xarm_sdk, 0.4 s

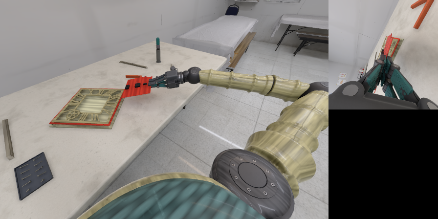R 621 -339 895, 61 76 -23, -7 -23 -97, 1. Base. Head -37 45. Camera 115 -50 1269, 57 -42 -71, -60 -80 0
arm.set_servo_cartesian([621.4, -338.9, 895.3, -103.1, -4.9, -37.7])
arm.set_gripper_position(5)
base.move(0.0, 0.0, 0.0)
head.move(-36.6, 44.9)

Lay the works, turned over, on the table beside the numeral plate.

arm.set_servo_cartesian([621.2, -340.9, 849.5, -103.1, 0.1, -38.9])
arm.set_gripper_position(0)
